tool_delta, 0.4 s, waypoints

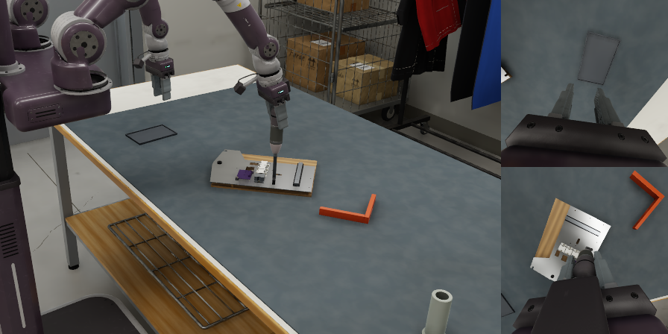R 94 643 1561, 22 97 11, 45 -1 -90, 36. L -275 694 1894, 4 100 4, -67 0 74, 40. Base. Camera 845, 1 45 89, 100 -2 0

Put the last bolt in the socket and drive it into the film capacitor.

R500500503500500500490 L500500500 B500500500
